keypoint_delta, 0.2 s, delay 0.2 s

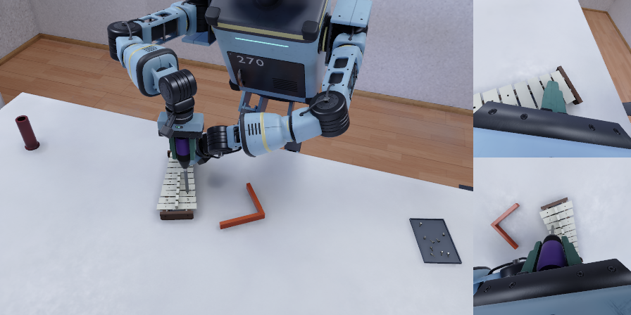R -142 780 888, -1 100 -4, -100 -1 7, 38. L -178 920 1037, -63 66 42, 56 0 83, 0. Base. Camera 965, 0 67 75, 100 0 0

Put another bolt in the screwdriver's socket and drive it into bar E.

R500501500464500502536500498 L500507501506504503501504496
